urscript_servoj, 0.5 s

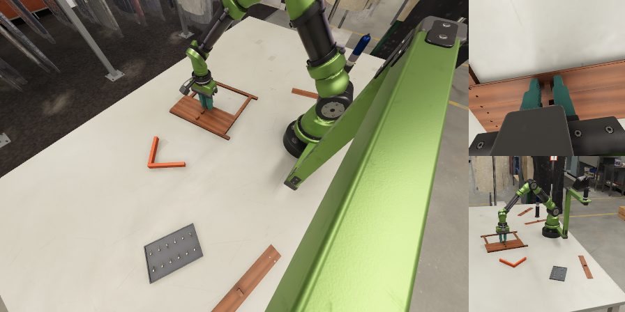R joints -15 36 -3 101 -10 49 80, 431 93 24, 1 1 -100, -99 -12 -1, 21. Camera 19 448 528, 28 -38 -88, -80 -59 0
servoj([-0.2534, 0.6346, -0.0524, 1.7565, -0.1753, 0.8567, 1.3938])
rq_move(197)

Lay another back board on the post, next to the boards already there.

servoj([-0.2407, 0.5678, -0.0593, 1.7811, -0.1918, 0.9085, 1.3611])
rq_move(196)
